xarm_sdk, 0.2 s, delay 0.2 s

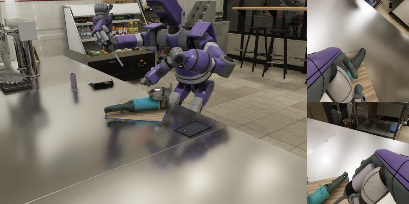R 578 -115 349, -15 55 -82, 98 -1 -18, 29, tips 15 23 124, 24 67 125, 6 68 125, -10 43 55. L 570 131 179, -18 -87 -45, -87 -7 49, 7, tips 18 -31 106, 18 -63 108, 6 -43 73, -10 -41 65. Base. Camera 1630 1075 572, -72 -60 -34, -63 77 -2
right.set_servo_cartesian([578.2, -114.7, 348.7, -167.5, -32.4, 82.4])
right.set_gripper_position(259)
right.move_thumb(14.9, 22.9, 124.4)
right.move_index(23.9, 66.7, 125.3)
right.move_middle(5.7, 67.6, 125.1)
right.move_ring(-10.0, 43.2, 55.3)
left.set_servo_cartesian([569.8, 130.7, 178.7, 132.8, -48.2, -46.4])
left.set_gripper_position(59)
left.move_thumb(17.7, -31.3, 106.4)
left.move_index(18.1, -62.6, 107.7)
left.move_middle(6.1, -43.3, 73.3)
left.move_ring(-9.8, -40.7, 65.0)
base.move(0.0, 0.0, 0.0)

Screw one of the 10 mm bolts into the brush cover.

right.set_servo_cartesian([560.9, -141.9, 344.3, -171.7, -25.3, 87.8])
right.set_gripper_position(129)
right.move_thumb(19.2, 52.9, 114.3)
right.move_index(20.9, 49.5, 119.4)
right.move_middle(6.1, 53.7, 119.4)
left.set_servo_cartesian([578.4, 224.4, 175.9, 146.7, -36.3, -37.2])
left.set_gripper_position(65)
left.move_thumb(17.9, -31.2, 106.4)
left.move_index(18.3, -62.7, 107.5)
left.move_middle(6.0, -43.3, 73.9)
left.move_ring(-9.8, -40.7, 65.7)
base.move(0.0, -0.1, 0.0)
